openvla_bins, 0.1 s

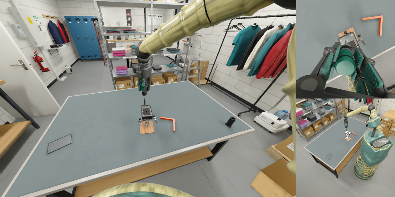R -27 -68 658, 0 80 60, 82 34 -46, 32. Base. Head 11 36. Camera 708, 0 -81 -59

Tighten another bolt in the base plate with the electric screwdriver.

122 128 129 128 128 128 23 128 128 128 128 128
